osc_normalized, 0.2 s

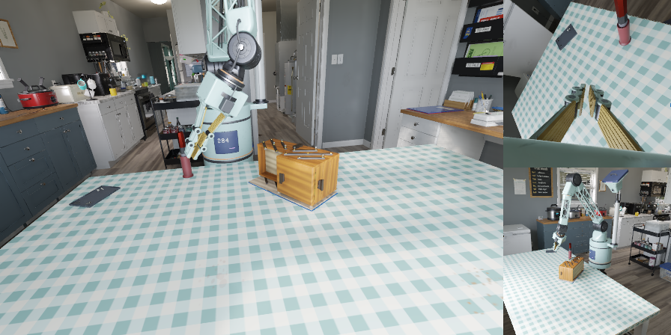R 577 -99 189, -2 -56 -83, -44 74 -50, 10. Base. Camera 1326 29 430, -92 7 -39, 10 99 -6

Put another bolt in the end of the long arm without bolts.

[-0.019, -0.291, -0.049, -0.086, 0.118, 0.187, 0.72, 0.000, 0.000, 0.000]
